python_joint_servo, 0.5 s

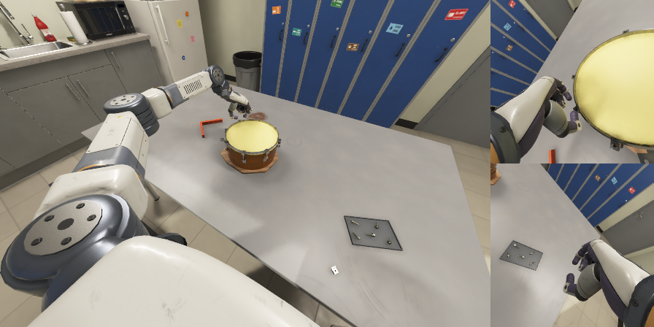R joints 96 83 -75 122 86 -74 25, 471 -338 264, 1 -1 -100, 97 26 1, 11, tips 17 29 107, 17 66 108, 7 43 74, -10 40 66, -21 39 60. L joints 83 55 -81 58 106 -60 -38, 679 426 127, 0 1 -100, -82 57 0, 14, tips 17 -27 107, 17 -67 108, 7 -43 74, -10 -40 66, -21 -39 60. Torso joints 607. Base. Head 32 48. Camera 117 43 557, 57 36 -74, 54 -84 0
right.servo_j([1.672, 1.452, -1.302, 2.128, 1.493, -1.291, 0.442])
right.gripper.move(0.011)
right.move_thumb(0.017, 0.029, 0.107)
right.move_index(0.017, 0.066, 0.108)
right.move_middle(0.007, 0.043, 0.074)
right.move_ring(-0.010, 0.040, 0.066)
right.move_little(-0.021, 0.039, 0.060)
left.servo_j([1.442, 0.958, -1.413, 1.008, 1.856, -1.040, -0.669])
left.gripper.move(0.014)
left.move_thumb(0.017, -0.027, 0.107)
left.move_index(0.017, -0.067, 0.108)
left.move_middle(0.007, -0.043, 0.074)
left.move_ring(-0.010, -0.040, 0.066)
left.move_little(-0.021, -0.039, 0.060)
torso.move(0.607)
base.move(0.000, 0.000, 0.000)
head.move(0.566, 0.831)

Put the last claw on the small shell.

right.servo_j([1.680, 1.446, -1.296, 2.122, 1.500, -1.304, 0.440])
right.move_thumb(0.017, 0.028, 0.106)
right.move_index(0.017, 0.065, 0.108)
right.move_ring(-0.010, 0.040, 0.065)
left.servo_j([1.539, 1.086, -1.522, 1.481, 1.713, -0.967, -0.272])
left.move_middle(0.007, -0.044, 0.074)
left.move_little(-0.021, -0.039, 0.059)
torso.move(0.602)
